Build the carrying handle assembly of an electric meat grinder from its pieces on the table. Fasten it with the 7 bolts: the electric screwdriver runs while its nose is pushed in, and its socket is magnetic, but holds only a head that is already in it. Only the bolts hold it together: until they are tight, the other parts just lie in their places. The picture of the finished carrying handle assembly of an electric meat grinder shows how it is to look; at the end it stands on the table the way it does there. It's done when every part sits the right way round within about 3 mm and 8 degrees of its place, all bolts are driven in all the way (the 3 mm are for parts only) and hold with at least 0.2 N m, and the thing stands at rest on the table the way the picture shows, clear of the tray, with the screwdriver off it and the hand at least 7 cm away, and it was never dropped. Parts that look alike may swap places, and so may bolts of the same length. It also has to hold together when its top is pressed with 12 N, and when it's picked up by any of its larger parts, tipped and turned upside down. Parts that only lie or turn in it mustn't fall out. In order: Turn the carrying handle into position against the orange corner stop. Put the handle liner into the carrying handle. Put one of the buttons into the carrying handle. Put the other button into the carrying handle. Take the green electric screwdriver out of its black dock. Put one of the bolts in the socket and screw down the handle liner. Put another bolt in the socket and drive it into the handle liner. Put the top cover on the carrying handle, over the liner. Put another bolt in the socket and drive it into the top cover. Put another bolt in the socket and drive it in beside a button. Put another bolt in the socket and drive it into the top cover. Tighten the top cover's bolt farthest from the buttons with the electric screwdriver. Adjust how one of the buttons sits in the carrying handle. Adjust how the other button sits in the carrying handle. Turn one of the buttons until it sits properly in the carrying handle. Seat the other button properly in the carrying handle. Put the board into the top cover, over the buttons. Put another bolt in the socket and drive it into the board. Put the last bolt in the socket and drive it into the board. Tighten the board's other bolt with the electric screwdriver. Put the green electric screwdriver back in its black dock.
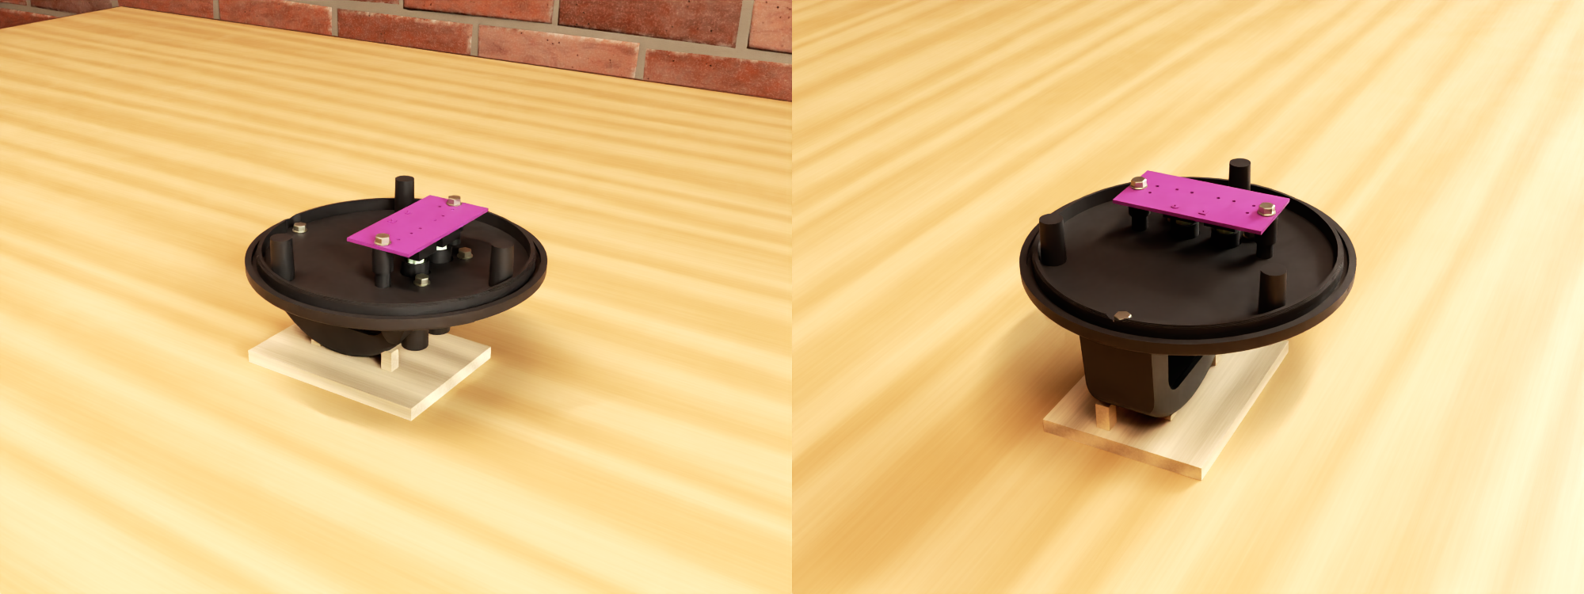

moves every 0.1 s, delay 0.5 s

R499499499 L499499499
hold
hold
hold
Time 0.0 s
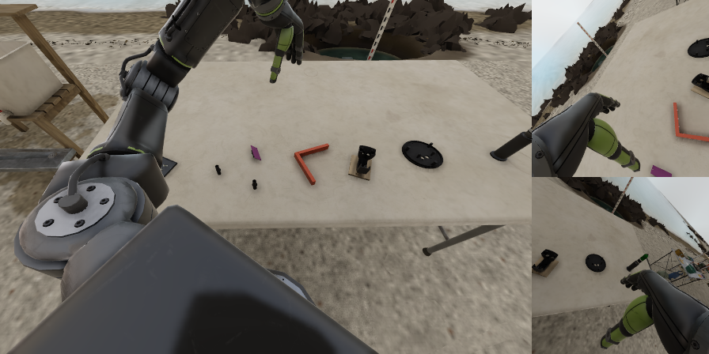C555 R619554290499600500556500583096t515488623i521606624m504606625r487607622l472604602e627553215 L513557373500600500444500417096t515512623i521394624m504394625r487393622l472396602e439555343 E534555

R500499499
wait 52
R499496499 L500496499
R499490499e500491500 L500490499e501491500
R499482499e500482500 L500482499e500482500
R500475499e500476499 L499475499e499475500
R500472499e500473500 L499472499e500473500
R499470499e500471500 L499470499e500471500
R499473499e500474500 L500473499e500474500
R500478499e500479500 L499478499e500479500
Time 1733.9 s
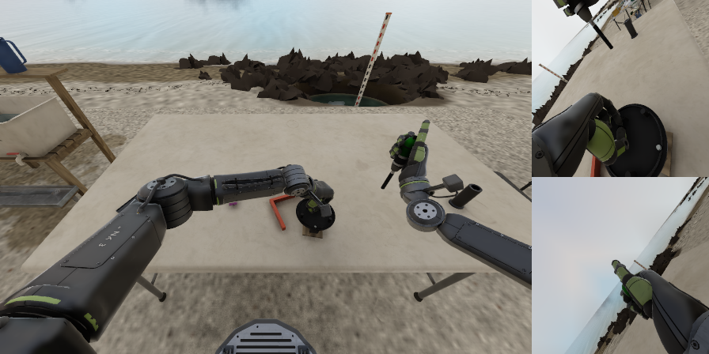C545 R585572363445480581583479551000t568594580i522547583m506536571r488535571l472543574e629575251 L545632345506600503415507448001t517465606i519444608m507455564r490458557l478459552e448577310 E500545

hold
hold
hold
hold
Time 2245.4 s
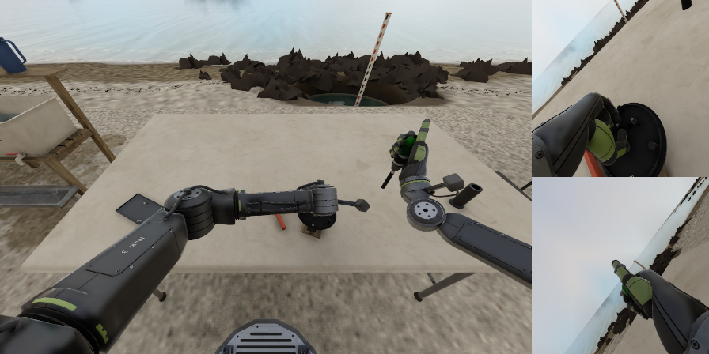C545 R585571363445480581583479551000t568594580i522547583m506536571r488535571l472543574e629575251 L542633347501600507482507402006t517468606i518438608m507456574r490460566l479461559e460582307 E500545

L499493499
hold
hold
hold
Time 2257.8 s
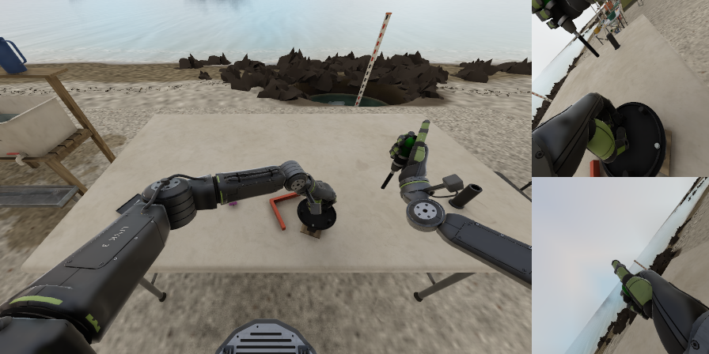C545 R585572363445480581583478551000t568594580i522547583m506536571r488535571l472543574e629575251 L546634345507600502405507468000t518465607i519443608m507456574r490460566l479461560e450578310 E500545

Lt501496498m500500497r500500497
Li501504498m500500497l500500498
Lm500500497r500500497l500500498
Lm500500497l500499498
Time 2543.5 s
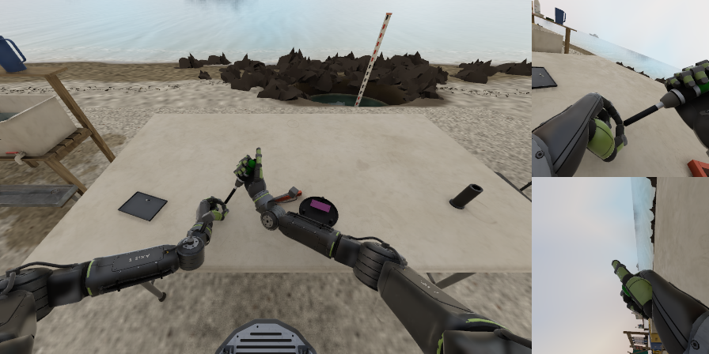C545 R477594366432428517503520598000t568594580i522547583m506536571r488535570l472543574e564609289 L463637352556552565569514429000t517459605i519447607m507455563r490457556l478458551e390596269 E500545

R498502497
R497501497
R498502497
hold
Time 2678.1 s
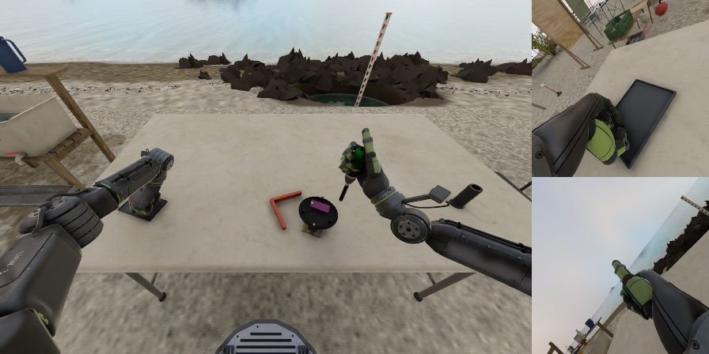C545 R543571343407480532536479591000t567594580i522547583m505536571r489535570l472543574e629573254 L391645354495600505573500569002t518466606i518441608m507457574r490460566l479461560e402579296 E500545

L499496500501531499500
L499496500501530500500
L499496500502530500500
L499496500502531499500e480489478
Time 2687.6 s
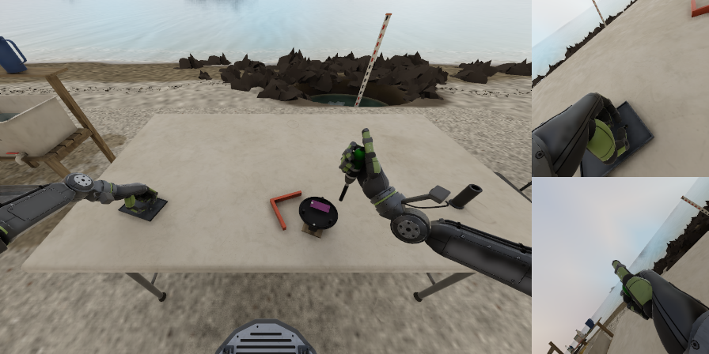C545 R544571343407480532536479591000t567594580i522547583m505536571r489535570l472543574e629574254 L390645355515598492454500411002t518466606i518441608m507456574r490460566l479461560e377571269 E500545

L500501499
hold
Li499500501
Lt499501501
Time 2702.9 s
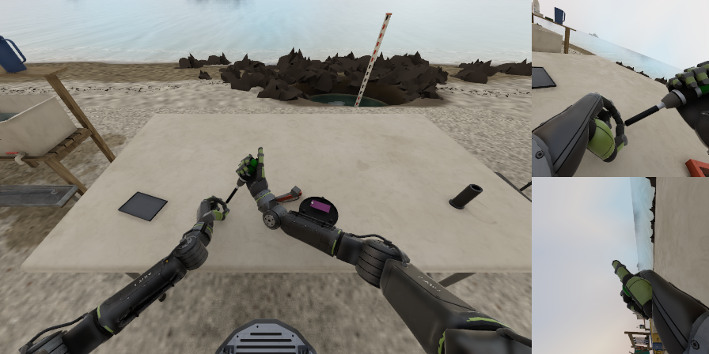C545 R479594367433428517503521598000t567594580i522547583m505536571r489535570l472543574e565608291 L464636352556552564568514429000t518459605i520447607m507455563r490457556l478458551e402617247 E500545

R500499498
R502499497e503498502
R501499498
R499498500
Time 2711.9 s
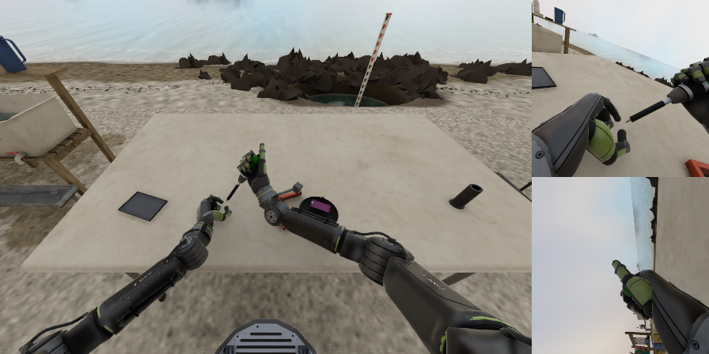C545 R481588369433428518503521598000t567595580i522547583m505536571r489535570l472543574e568606292 L464636352556552564568514429007t518469606i518437607m507456574r490460566l479461560e402617248 E500545

R542494480507507486500 L545488486486522519500
R543494479507507485500 L547490484486524521500
R543494478507507485500e544487476 L548490483488524522500
R542495478507507486500 L549489484490524523500
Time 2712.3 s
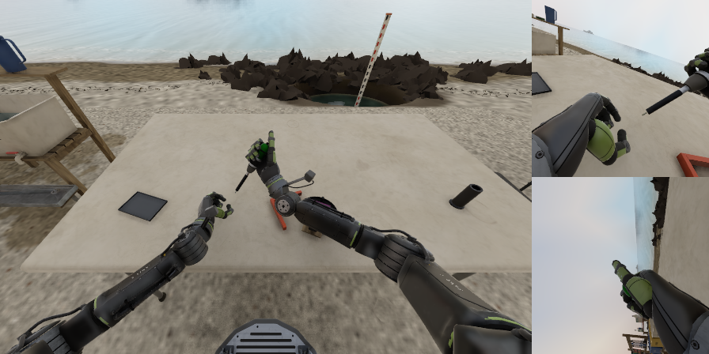C545 R491579369429432517508516598000t567595580i522547583m505536571r489535570l472543574e580604290 L470631350558561554560513421007t518469606i518437607m507456574r490460566l479461560e400614255 E500545

R542495479507507485500 L550490484492524524500e542482551
R543495480506508485500 L550490484494523525500
R542494480506508485500 L550491483497523524500
R540494479505507485500 L551492481500524522500
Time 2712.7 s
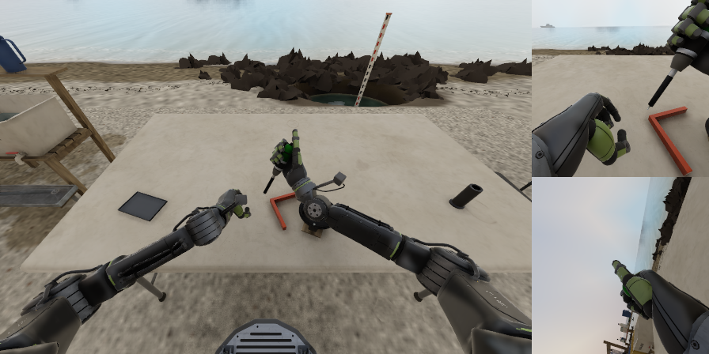C545 R508577360417447520521504598000t567595580i522547583m505536571r489535570l472543574e599601280 L490628342549585521526509404007t518469606i518437607m507456574r490460566l479461560e405607275 E500545

R534496481504506486500 L548493481501524517500
R527500485503505489500e521474480 L545493482501523511500e539483517
R515505491502503493500 L535497486501519505500
R506507496 L523502490501515501500
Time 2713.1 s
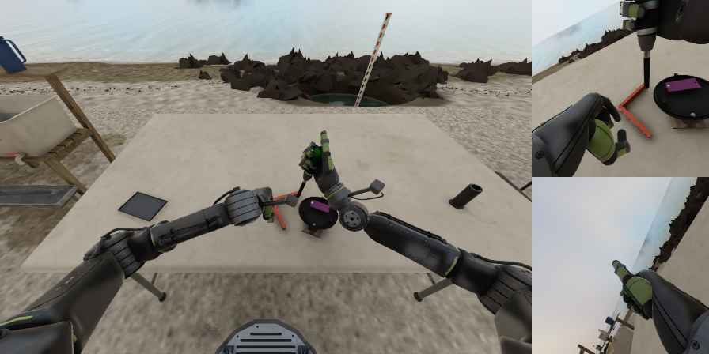C545 R526577352410465526531489594000t567595580i522547583m505536571r489535570l472543574e616592267 L510625335518598501489503401007t518469606i518437607m507456574r490460566l479461560e426600295 E500545

R500508498 L512505494500509499500
R499506499 L504505497
L500503498
hold
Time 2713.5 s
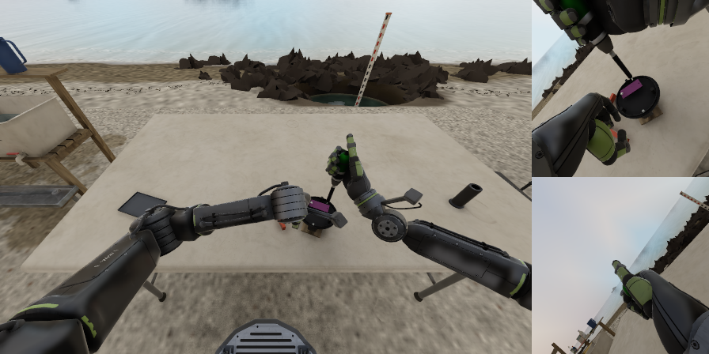C545 R538578346408479531536479591000t567595580i522547583m505536571r489535570l472543574e625581258 L528623328499600500457499410007t518469606i518437607m507456574r490460566l479461560e442593303 E500545

hold
R499499499500500499500
hold
R498498499 Li500500501
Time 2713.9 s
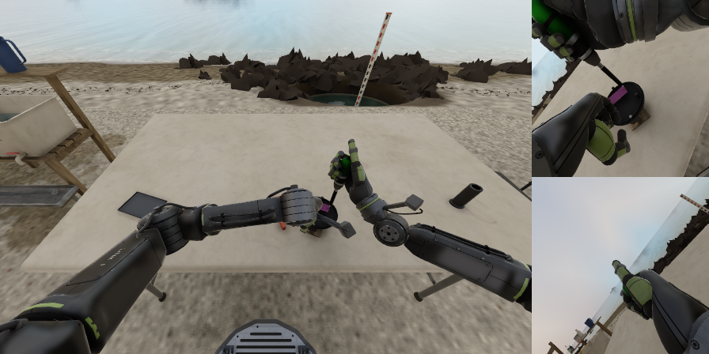C545 R539581346407479531536479591000t567595580i522547583m505536571r489535570l472543574e625582258 L531625326499600500450499413007t518469606i518437607m507456574r490460566l479461560e444593302 E500545

Lt502496501i500498502
Lt508483498i500482512m499501498r500501499
Lt512468495i503467515m499502495r500501497l500500499
Lt512461489i508462510m499503492l500500498
Lt508472491i508474502m500502493r500502495l500501496
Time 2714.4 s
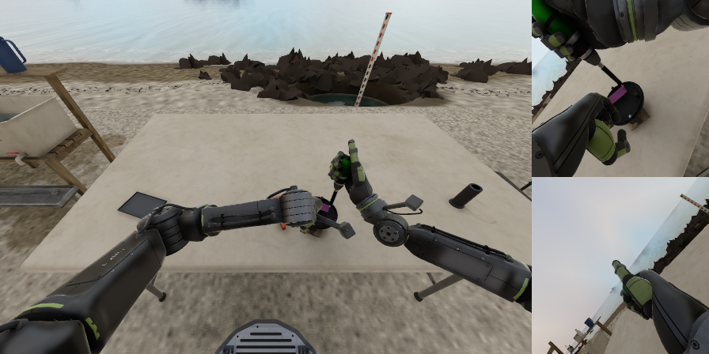C545 R539581346407479531536479591000t567595580i522547583m505536571r489535570l472543574e625582258 L531625326499600500450499413007t518469606i518437608m507456574r490460566l479461560e444594302 E500545

Lt504484493i507489499m500501495r500501496
Lt502492495i504494499r500501497
Lt500496497i503496499m500501499l500500499
Lr500500499l500500499
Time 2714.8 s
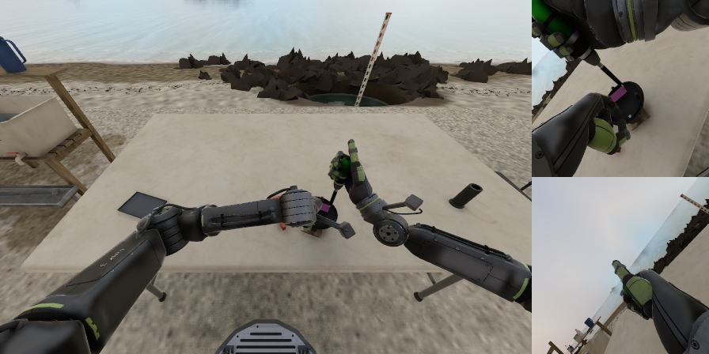C545 R539581346407479531536479591000t567595580i522547583m505536571r489535570l472543574e625582258 L531625326499600500450499413000t529440603i521405623m506458569r490461564l478461559e444594302 E500545

hold
Lr500500499
hold
hold
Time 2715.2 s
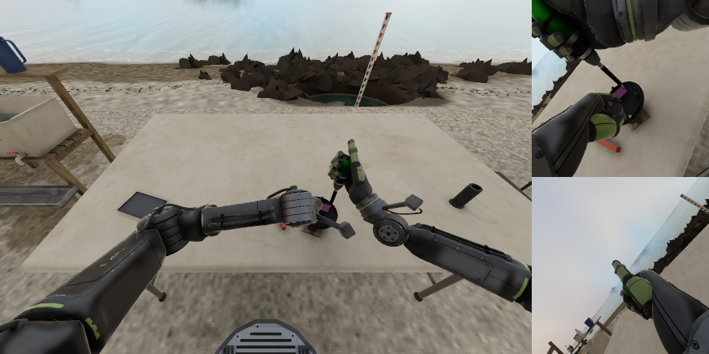C545 R539581346407479531536479591000t567595580i522547583m505536571r489535570l472543574e625582258 L531625326499600500450499413000t533423595i528391622m506459564r490462560l478462555e444594302 E500545

hold
hold
hold
hold
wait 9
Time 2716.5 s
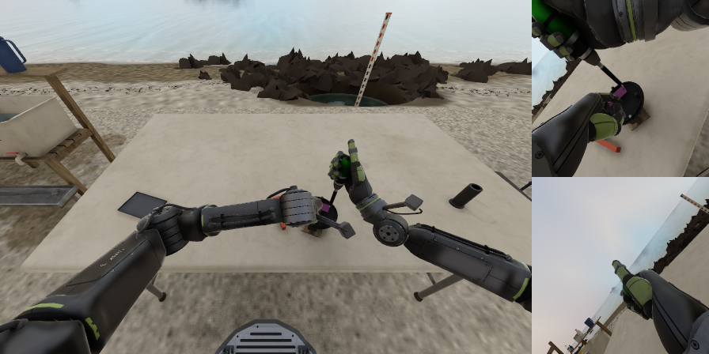C545 R539581346407479531536479591000t567595580i522547583m505536571r489535570l472543574e625582258 L531625326499600500450499413000t532423594i529390621m506460564r490462559l478462555e444594302 E500545

hold
hold
hold
hold
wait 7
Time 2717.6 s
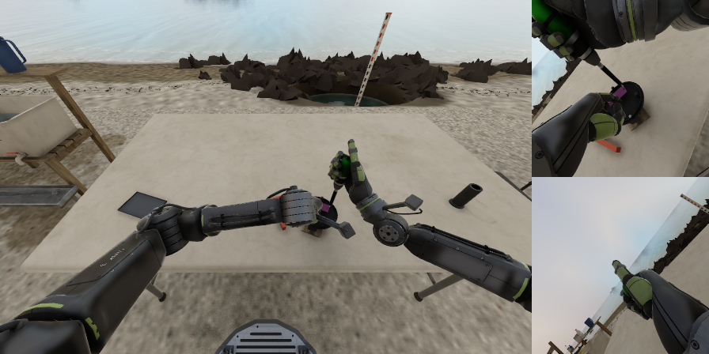C545 R539581346407479531536479591000t567595580i522547583m505536571r489535570l472543574e625582258 L531625326499600500450499413000t532423594i529390621m506460564r490462559l478462555e444594302 E500545

hold
hold
hold
hold
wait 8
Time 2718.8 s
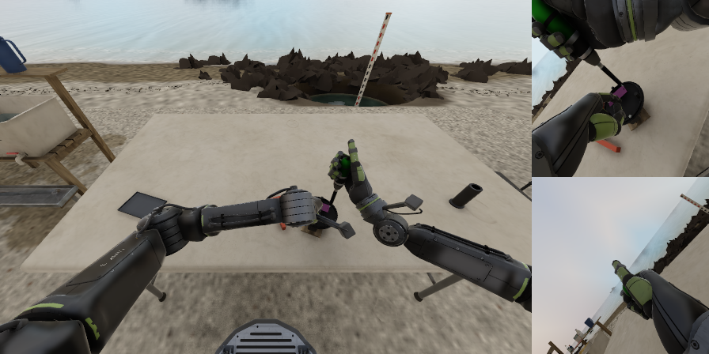C545 R539581346407479531536479591000t567595580i522547583m505536571r489535570l472543574e625582258 L531625326499600500450499413000t532423594i529390621m506460564r490462559l478462555e444594302 E500545

hold
hold
hold
hold
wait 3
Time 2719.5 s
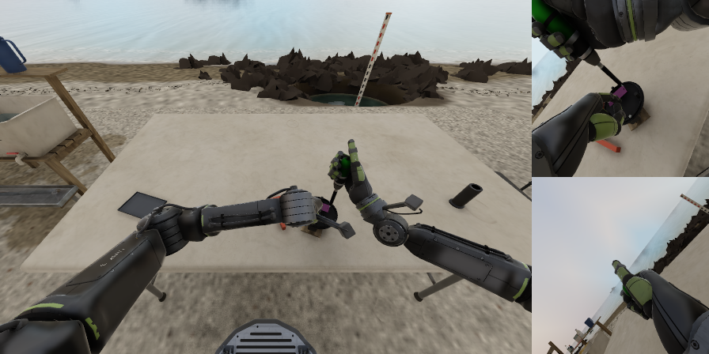C545 R539581346407479531536479591000t567595580i522547583m505536571r489535570l472543574e625582258 L531625326499600500450499413000t532423594i529390621m506460564r490462559l478462555e444594302 E500545

hold
hold
hold
hold
hold
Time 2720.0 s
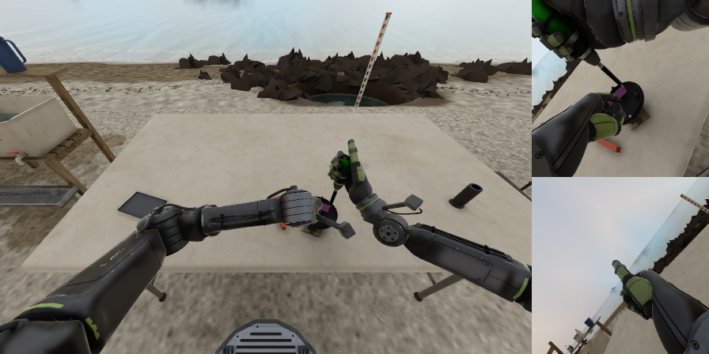C545 R539581346407479531536479591000t567595580i522547583m505536571r489535570l472543574e625582258 L531625326499600500450499413000t532423594i529390621m506460564r490462559l478462555e444594302 E500545

hold
hold
hold
hold
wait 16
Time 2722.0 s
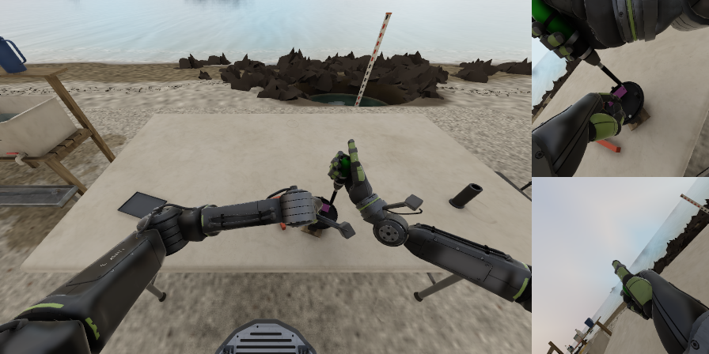C545 R539581346407479531536479591000t567595580i522547583m505536571r489535570l472543574e625582258 L531625326499600500450499413000t532423594i529390621m506460564r490462559l478462555e444594302 E500545

hold
hold
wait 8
R496498499
R493499499
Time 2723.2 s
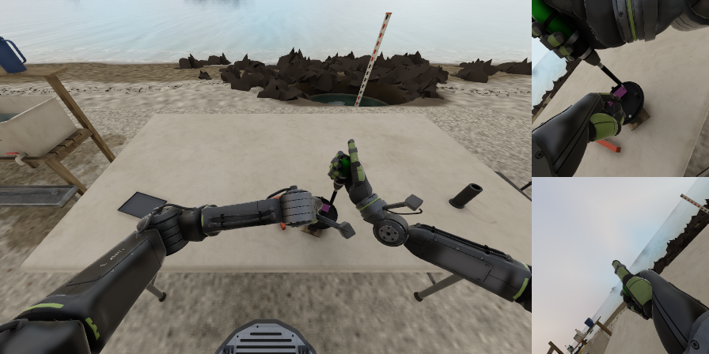C545 R539581346407479531536479591000t567595580i522547583m505536571r489535570l472543574e625582258 L531625326499600500450499413000t532423594i529390621m506460564r490462559l478462555e444594302 E500545

R493500499
R495502499
R497502499
R499502499
R499501499
R499501499
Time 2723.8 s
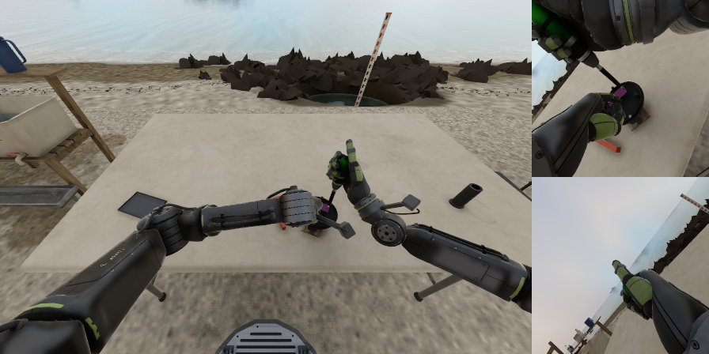C545 R537581346407479531536479591000t567595580i522547583m505536571r489535570l472543574e624583258 L531625326499600500450499413000t532423594i529390621m506460564r490462559l478462555e444594302 E500545

hold
hold
hold
hold
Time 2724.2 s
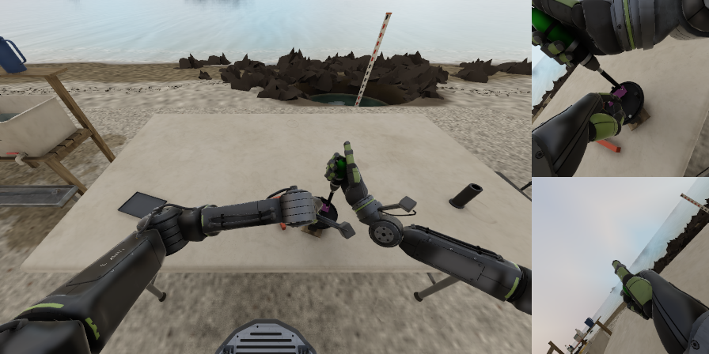C545 R537582346407479531536479591000t567595580i522547583m505536571r489535570l472543574e623584259 L531625326499600500450499413000t532423594i529390621m506460564r490462559l478462555e444594302 E500545

hold
hold
hold
R499499499
hold
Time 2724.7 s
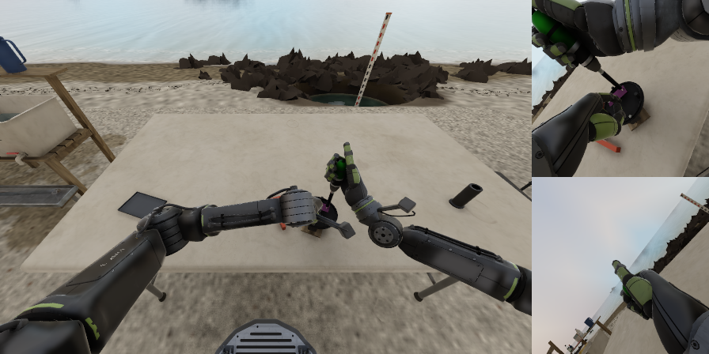C545 R537583346407479531536479591000t567595580i522547583m505536571r489535570l472543574e623584259 L531625326499600500450499413000t532423594i529390621m506460564r490462559l478462555e444594302 E500545

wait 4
R499499499
R499500499
hold
hold
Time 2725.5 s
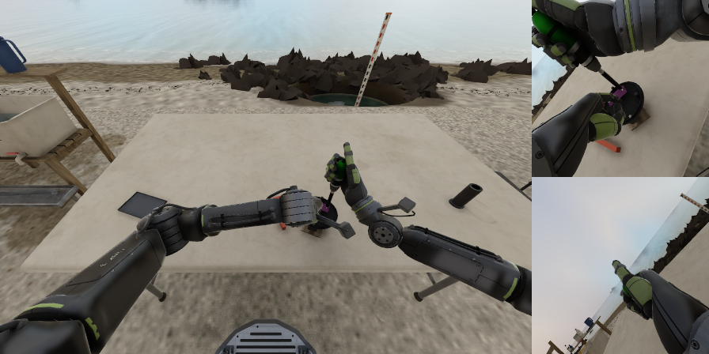C545 R537583346407479531536479591000t567595580i522547583m505536571r489535570l472543574e623584259 L531625326499600500450499413000t532423594i529390621m506460564r490462559l478462555e444594302 E500545

hold
R499500499
hold
hold
